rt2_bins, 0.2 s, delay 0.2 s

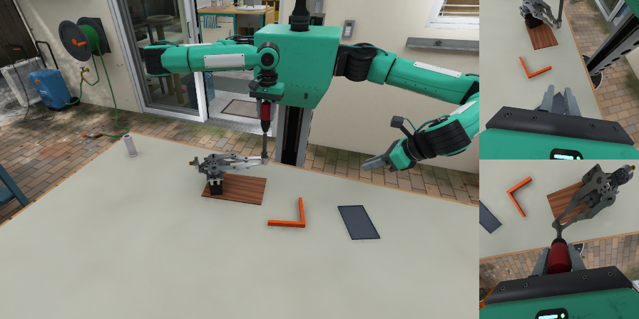R 376 -31 1074, 0 0 -100, -1 -100 0, 37. L 471 328 1016, -23 -63 -74, -94 35 0, 21. Base. Camera 1177 195 1510, -73 -31 -61, -37 93 -3

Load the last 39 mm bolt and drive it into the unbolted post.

0 128 128 128 128 128 128 255 128 128 128 128 128 128 206 128 128 128
